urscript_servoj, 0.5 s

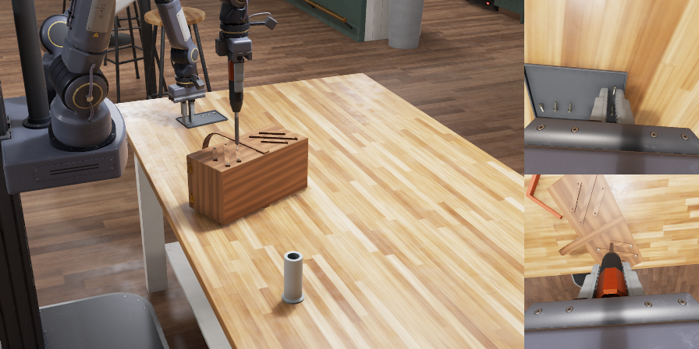R joints -12 15 -8 102 -20 65 12, 426 -237 1091, 0 0 -100, 0 -100 0, 32. L joints 1 60 -35 97 28 24 56, 445 356 779, 0 1 -100, -98 -18 -1, 11. Torso joints 582. Base. Camera -83 -1859 1673, 30 85 -44, 94 -34 -1
servoj([-0.2023, 0.2651, -0.1458, 1.7838, -0.3427, 1.1421, 0.2137]) # right
rq_move(182) # right
servoj([0.0260, 1.0487, -0.6088, 1.6884, 0.4886, 0.4149, 0.9836]) # left
rq_move(229) # left
set_torso([0.582])
set_base([0.000, 0.000, 0.0000])

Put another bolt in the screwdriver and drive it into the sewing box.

servoj([-0.2033, 0.2646, -0.1451, 1.7813, -0.3420, 1.1455, 0.2138]) # right
rq_move(253) # right
servoj([0.0378, 1.0604, -0.5997, 1.6838, 0.4918, 0.4038, 0.9782]) # left
set_base([0.000, 0.000, -0.0001])
